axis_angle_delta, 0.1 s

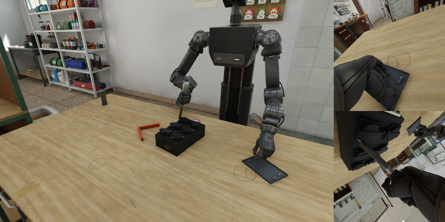R 572 -96 202, 96 -29 3, 28 91 -31, 0, tips 30 53 86, 17 30 59, 5 26 62, -7 23 59, -18 23 58. L 579 309 27, 15 -31 -94, -90 -44 0, 5, tips 14 -27 90, 15 -53 92, 5 -36 63, -8 -34 55, -18 -33 50. Base. Camera 1338 426 577, -72 -55 -42, -59 81 -5

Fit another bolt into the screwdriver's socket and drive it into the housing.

right position: 0.0 0.0 -0.2; rotation: 0.78 0.63 0.00 1.3; thumb: -0.1 0.2 -0.1; index: 0.1 0.7 -1.1; middle: 0.0 1.4 -1.3; ring: -0.2 1.4 -1.4; little: -0.2 1.1 -2.2
left position: 0.0 0.0 0.0; gripper: 0.5; thumb: 0.0 0.0 0.0; index: 0.0 0.0 0.0; middle: 0.0 0.0 -0.1; ring: 0.0 0.0 0.0; little: 0.1 0.0 0.0
base: 0.0 0.0 0.0
